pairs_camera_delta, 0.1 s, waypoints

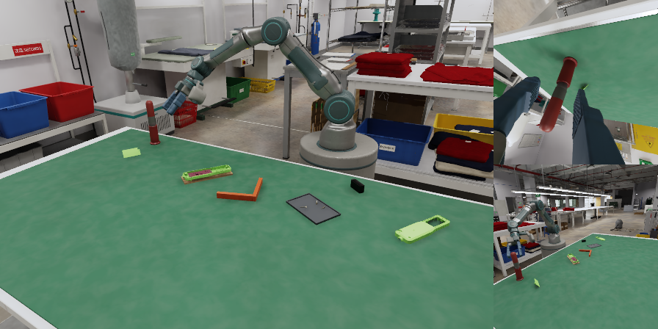R -348 -240 1565, -58 82 -1, 52 36 -78, 59. Base. Camera 588, -2 -90 -43

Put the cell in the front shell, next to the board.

position x=+50 y=+9 z=-21 rotation rx=+2.7 ry=-6.8 rz=-8.5 | base forward=+0 left=+1 turn_left=+0.0
